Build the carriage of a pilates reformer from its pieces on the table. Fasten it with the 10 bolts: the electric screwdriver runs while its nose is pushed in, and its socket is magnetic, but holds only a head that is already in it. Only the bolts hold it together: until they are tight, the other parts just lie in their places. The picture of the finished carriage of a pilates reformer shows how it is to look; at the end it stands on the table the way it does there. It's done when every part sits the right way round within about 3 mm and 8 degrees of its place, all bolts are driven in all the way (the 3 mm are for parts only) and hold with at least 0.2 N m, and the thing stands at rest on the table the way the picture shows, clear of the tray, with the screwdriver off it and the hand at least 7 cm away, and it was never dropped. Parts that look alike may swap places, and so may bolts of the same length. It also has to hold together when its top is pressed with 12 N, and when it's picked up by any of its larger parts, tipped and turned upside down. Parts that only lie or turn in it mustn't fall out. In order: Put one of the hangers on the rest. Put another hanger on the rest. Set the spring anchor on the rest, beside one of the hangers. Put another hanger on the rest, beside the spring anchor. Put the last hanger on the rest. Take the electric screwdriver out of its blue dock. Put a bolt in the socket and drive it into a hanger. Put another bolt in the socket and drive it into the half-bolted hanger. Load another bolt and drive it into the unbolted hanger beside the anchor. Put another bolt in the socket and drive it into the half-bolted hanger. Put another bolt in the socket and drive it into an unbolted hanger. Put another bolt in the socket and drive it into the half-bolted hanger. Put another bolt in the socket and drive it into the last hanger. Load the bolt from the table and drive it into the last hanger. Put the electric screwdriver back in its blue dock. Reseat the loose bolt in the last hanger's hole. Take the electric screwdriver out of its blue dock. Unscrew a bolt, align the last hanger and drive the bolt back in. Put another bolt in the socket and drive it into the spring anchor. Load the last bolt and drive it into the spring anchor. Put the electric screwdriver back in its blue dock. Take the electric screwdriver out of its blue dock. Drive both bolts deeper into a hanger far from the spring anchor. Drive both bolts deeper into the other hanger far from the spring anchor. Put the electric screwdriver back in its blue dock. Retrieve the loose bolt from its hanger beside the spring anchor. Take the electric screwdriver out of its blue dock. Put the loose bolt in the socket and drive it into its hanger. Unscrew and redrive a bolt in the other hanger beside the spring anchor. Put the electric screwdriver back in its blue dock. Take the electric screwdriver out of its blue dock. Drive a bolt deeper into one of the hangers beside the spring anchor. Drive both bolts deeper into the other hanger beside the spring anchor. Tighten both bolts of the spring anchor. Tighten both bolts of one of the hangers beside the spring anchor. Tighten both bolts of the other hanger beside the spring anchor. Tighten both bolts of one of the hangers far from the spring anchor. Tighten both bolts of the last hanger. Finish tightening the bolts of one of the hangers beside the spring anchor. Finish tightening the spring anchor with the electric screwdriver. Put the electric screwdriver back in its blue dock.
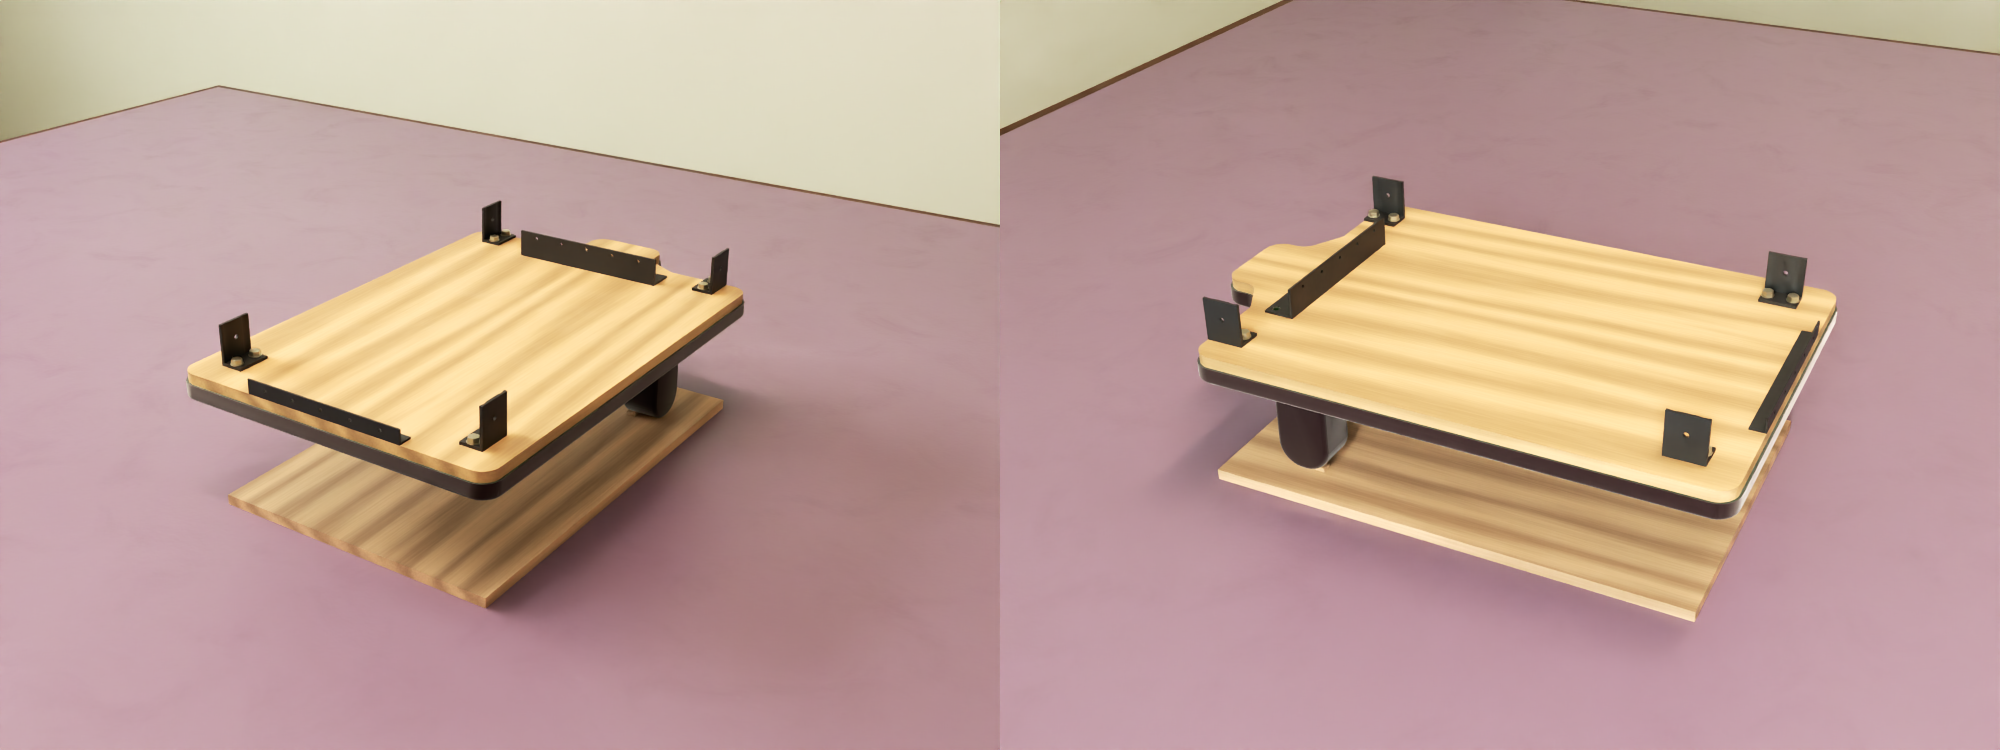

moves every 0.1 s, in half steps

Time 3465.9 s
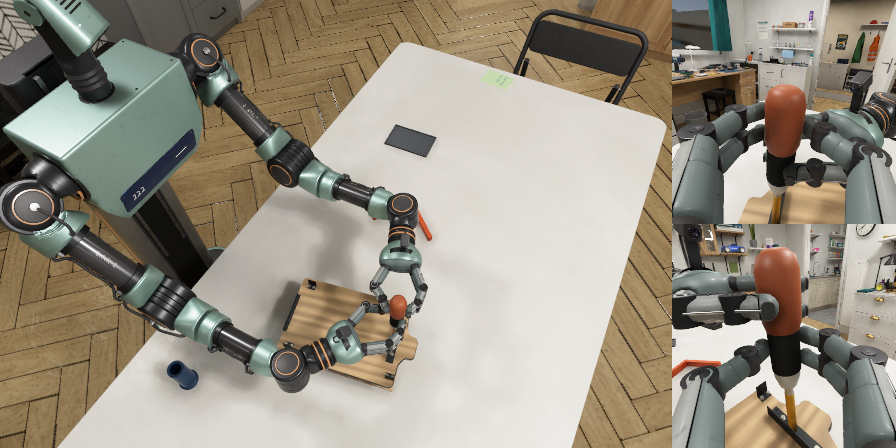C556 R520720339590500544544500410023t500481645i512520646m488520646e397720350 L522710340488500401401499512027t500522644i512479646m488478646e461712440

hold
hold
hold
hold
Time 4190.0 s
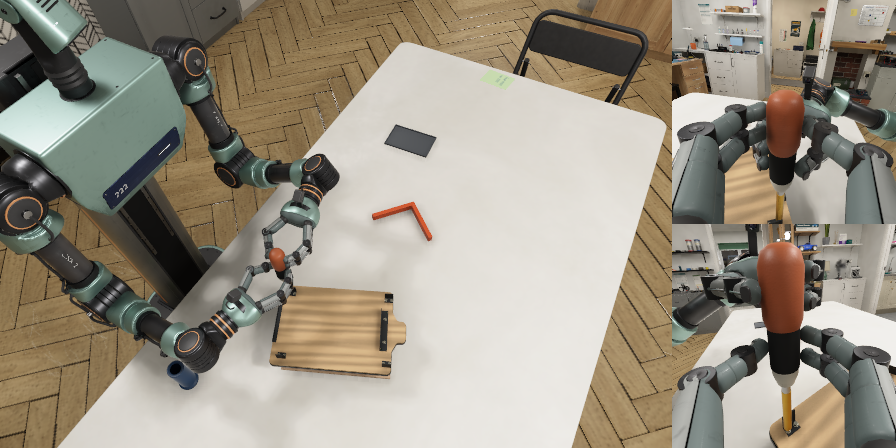C556 R459719367566499575575501434027t500478646i512522647m488522646e352737361 L461706369465506407407499535027t500523645i512479646m488479646e418735459

Rt500501500i500501500m500496500
Rt500502499i500498499m500499500
Rt500516494i500488496m500490497
Rt500528486i500478491m500480492
Rt500534481i500473488m500474488
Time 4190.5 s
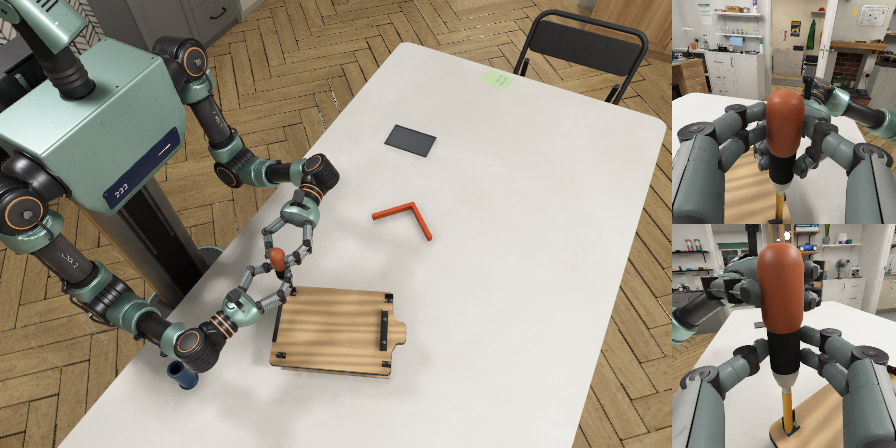C556 R459719367566499575575501434024t500480645i512521646m488521646e352737361 L461706369465506407406499535027t500523645i512479646m488479646e418735459

Rt500533482 L497498502
hold
Li500526490
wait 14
Rt500532483
hold
hold
hold
hold
hold
hold
Rm500474489
hold
hold
hold
hold
hold
hold
hold
hold
hold
hold
hold
hold
hold
Ri500474489
hold
hold
hold
hold
hold
hold
hold
Rm500474488
hold
R500498503 L498498504
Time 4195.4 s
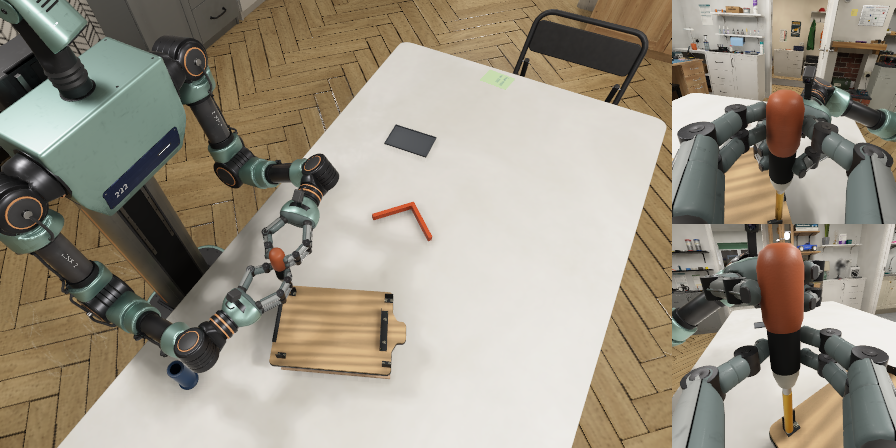C556 R459719367567499575575501433023t500481645i512520646m488520646e352737361 L461706369465506407406499535027t500523645i512478646m488479646e418735459

R499500506 L499498506
R499500506 L500500507
R498500504
R498502501 L498500504
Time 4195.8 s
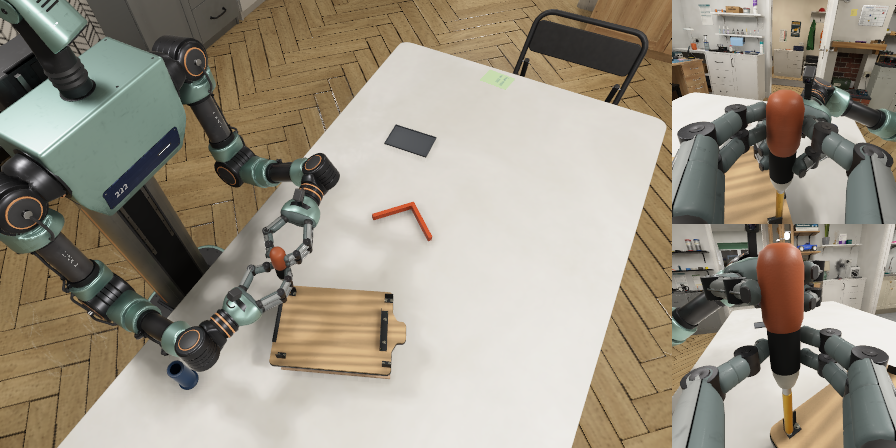C556 R459719367567499575575501433023t500481645i512520646m488520646e353737362 L461707370465506407406499535027t500523645i512478646m488479646e418735460

R498502501 L498500501
R498502501 L498502501
R498502501 L498502501
R498502501
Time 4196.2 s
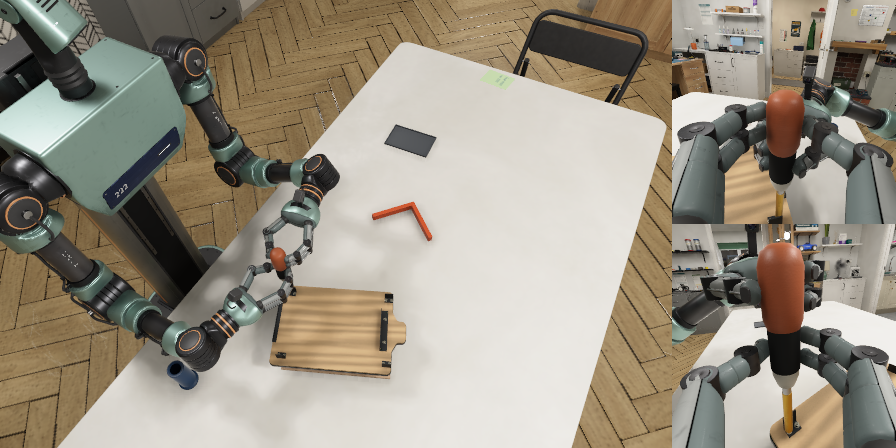C556 R459720368567499575575501433023t500481645i512520646m488520646e353737362 L461707370465506407406499535027t500523645i512478646m488479646e418735461

R498502501 L498502501
R498502501 L498502501
R498502501 L497502502
R498504501 L497504502
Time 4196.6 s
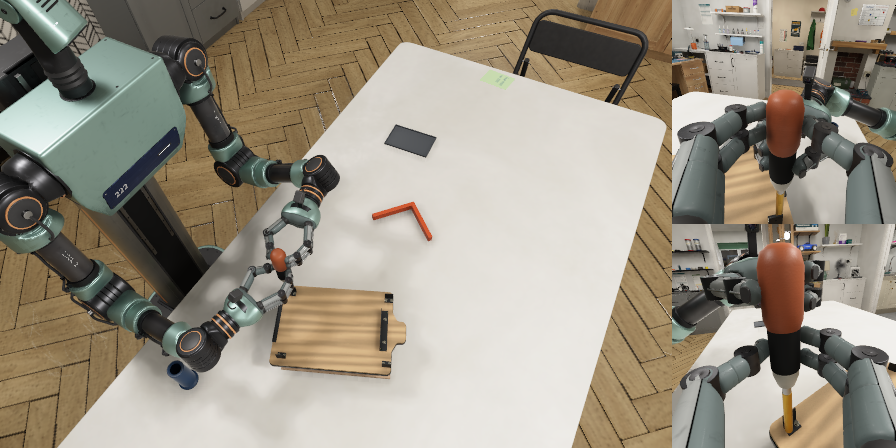C556 R459721367567499575575501433023t500481645i512520646m488520646e352737363 L461708370465506407406499535027t500523645i512478646m488479646e418735461

R497506502 L497506502
R497508502 L497508502
R497512500 L498512501
hold
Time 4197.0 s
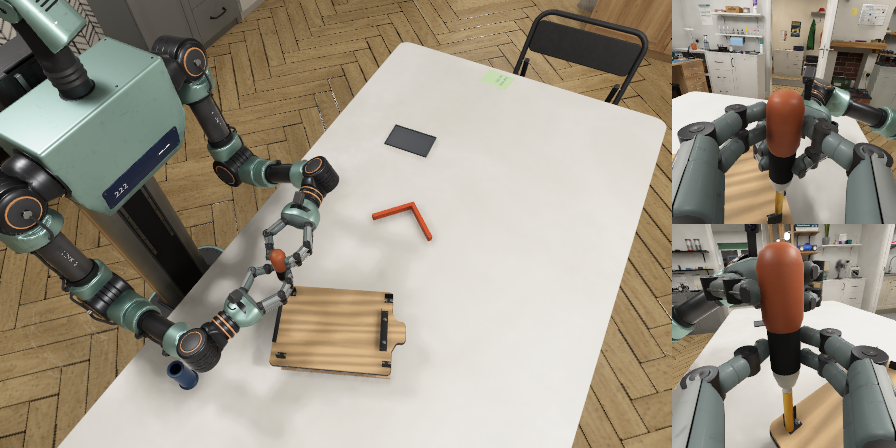C556 R459722368567499575575500433023t500481645i512520646m488520646e352737363 L461710370465506407406500535027t500523645i512479646m488479646e417735461

R500504500 L500504500
R498498501501498502500 L500498500
R498494501 L498494501
R498492501 L498492501
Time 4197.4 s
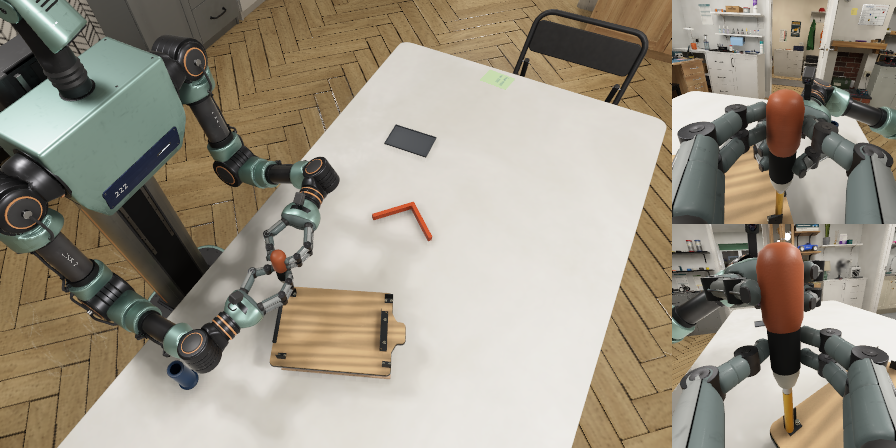C556 R459722367566499575575501434023t500481645i512520646m488520646e352737363 L461710370465506407406499535027t500523645i512479646m488479646e417735461

hold
L498494501
R498496501
hold
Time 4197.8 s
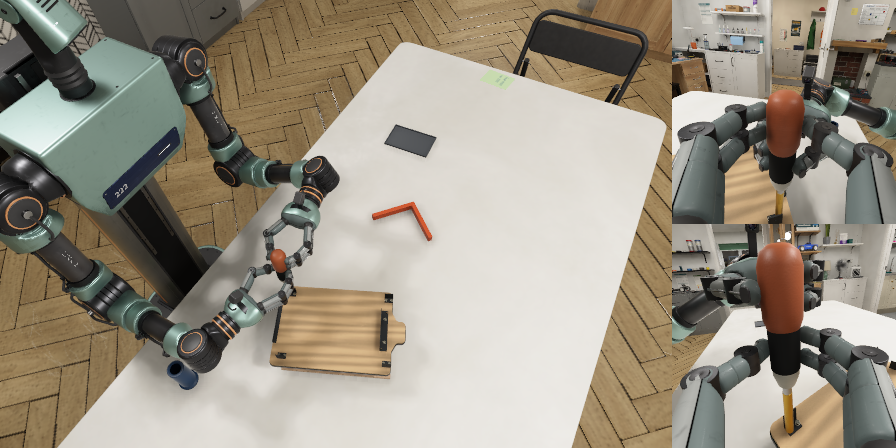C556 R459722367566499575575501434023t500481645i512520646m488520646e352737362 L461709370465506407406499535027t500523645i512479646m488479646e417735461

hold
hold
hold
Rt500531484
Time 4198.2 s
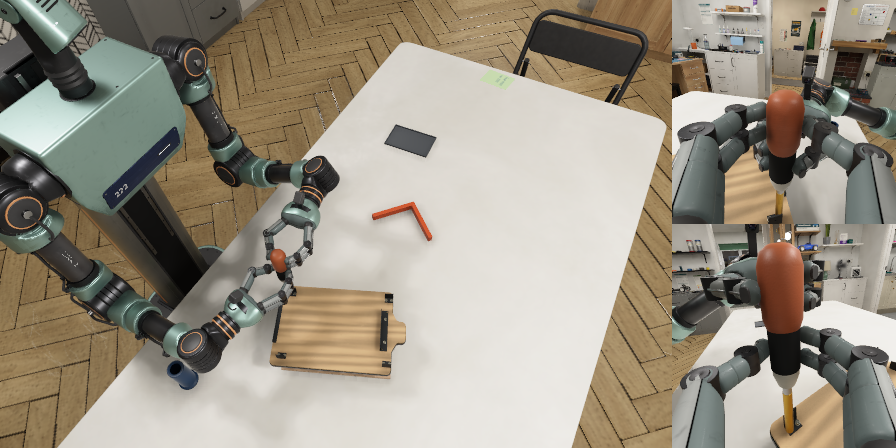C556 R459722367566499575575501434023t500481645i512520646m488520646e353737362 L461709370465506407406499535027t500523645i512479646m488479646e417735461

hold
Rt500527487i500477491m500477490
R500498503500494500500t500512496i500490497m500490497 L497498502500496500500
R500496503500488500500t500499500i500501500m500501500 L497496502500490500500
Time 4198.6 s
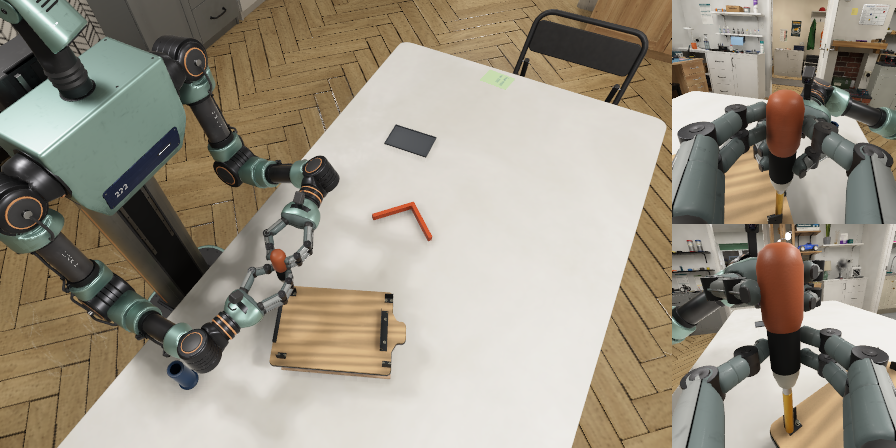C556 R459722367565499576576501435023t500480645i512520646m488520646e353737362 L461709370466506406406499534027t500523645i512479646m488479646e417735461

R498496501500488500500t500498500i500502500m500502500 L497496502500490500500
Rt500497500i500503500m500503500 L497494502
R500496503t500497500i500503500m500503500
Rt500492500i500508500m500508500
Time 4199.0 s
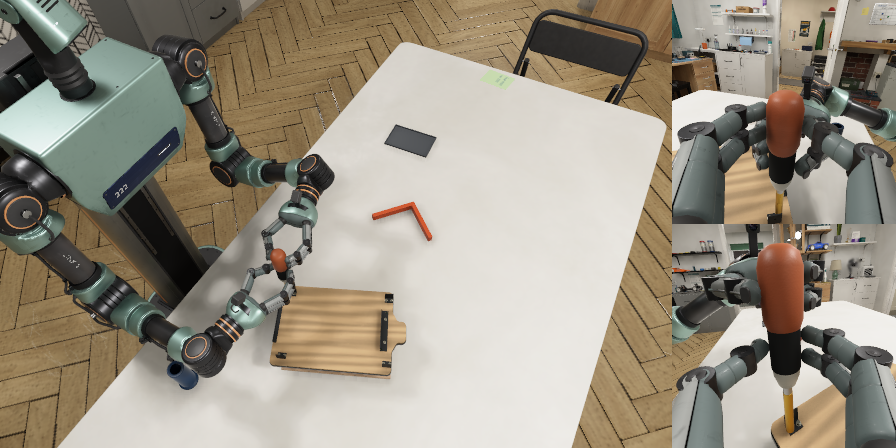C556 R459721367561499579579501439030t500477645i512524646m488524646e355736360 L461709370470506405405499530027t500523645i512478646m488479646e414736462

R498496501i500506500m500506500 L497494502
R497496500t500494500
R497494500 L498492501
R497494502
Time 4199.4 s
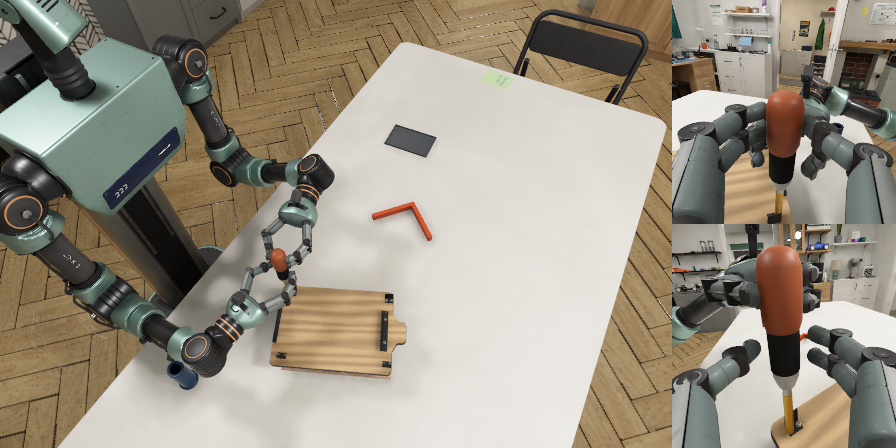C556 R459721367561499579579501439043t500469645i512529646m488530646e355736360 L461708370470506405405499530027t500523645i512478646m488479646e414736462

R497494502 L497490502
R498494501 L497492502i500526489
R498492501500504500500 L498492501500502500500
R498492501500506500500 L500492500500506500500
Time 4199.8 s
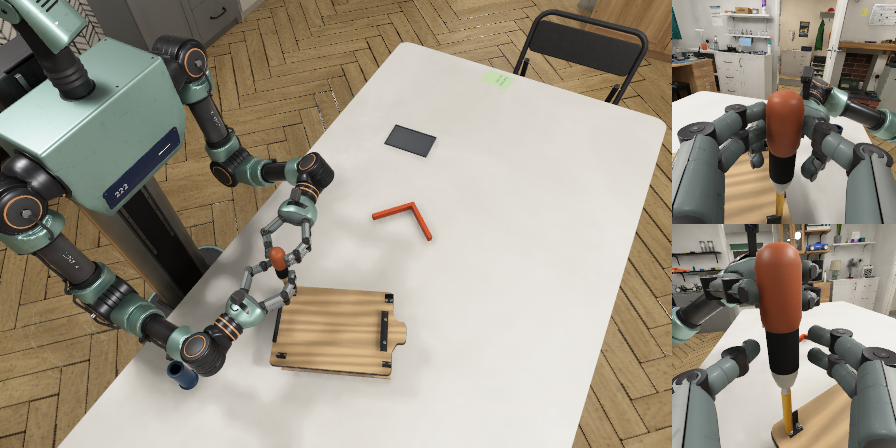C556 R459720367562499578578501438044t500469645i512530646m488530646e355736360 L461707370469506405405499531027t500523645i512478646m488479646e415736461

R497492502500508500500 L500492500500508500500
R497492502500508500500 L500490500500508500500
R497494502499506498500
hold
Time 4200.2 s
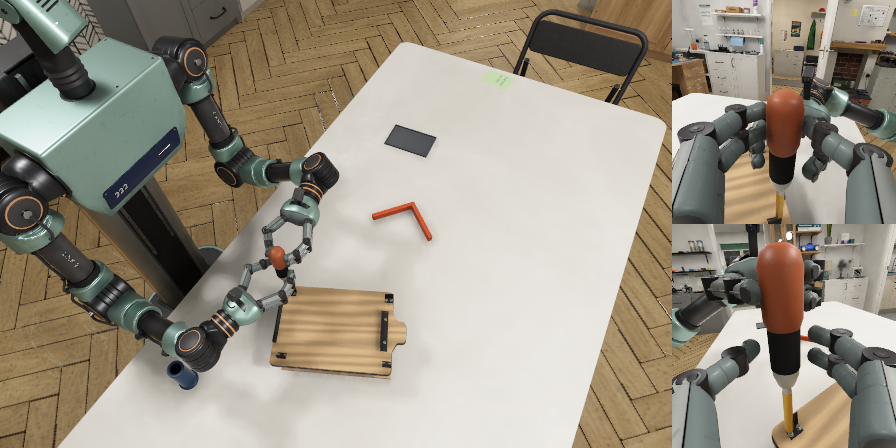C556 R459719367566499575575501434044t500469645i512530646m488530646e353737362 L461706370465506407406499535027t500523645i512478646m488479646e418735460

hold
hold
hold
hold
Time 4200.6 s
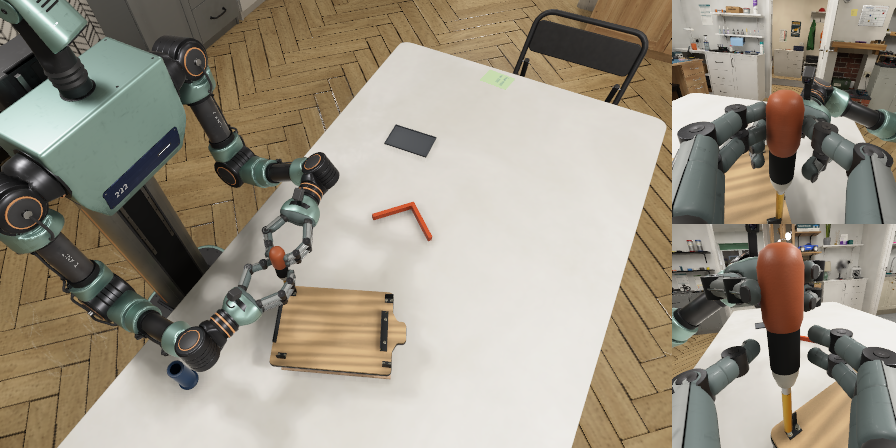C556 R459719367566499575575501434044t500469645i512530646m488530646e353737362 L461706370465506407406499535027t500523645i512478646m488479646e418735460

hold
hold
hold
Lt500469485
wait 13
L501498502
R504498499 L506498501
R510498497498500501500t500505500i500496500m500496500 L512500499
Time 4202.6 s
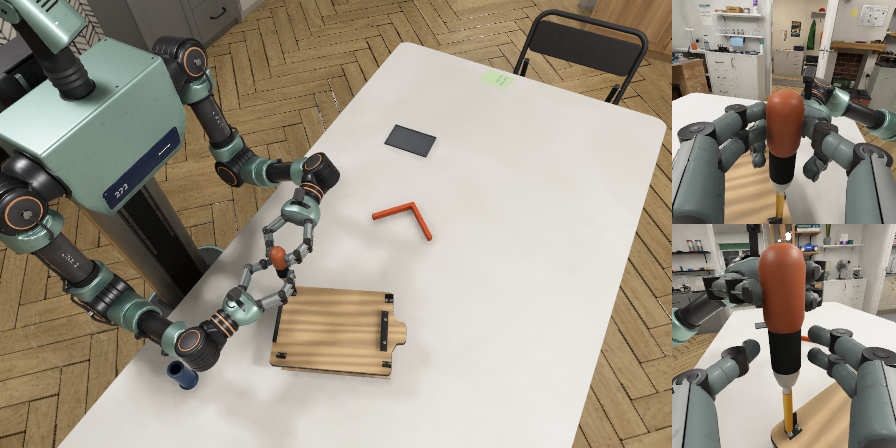C556 R459719367566499575575501434044t500469645i512530646m488530646e353737362 L461706370465506407406499535027t500523645i512478646m488479646e419735460

R516498498 L515500497
R516498498i500496500m500496500 L515500497
Rt500505500i500496500m500496500 L507496500
Ri500496500m500496500
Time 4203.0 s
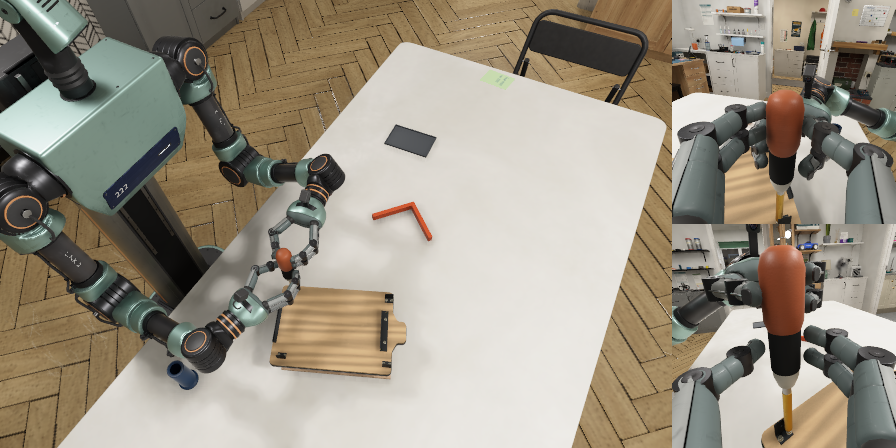C556 R462719367566500575575501434034t500474645i512525646m488525646e356736361 L464706369465506407406499535027t500523645i512478646m488479646e422734460

R498496501t500504500i500496500m500496500 L497496502
Rt500504500i500496500m500496500
Rt500504500i500496500m500496500
Rt500499500i500501500m500496500
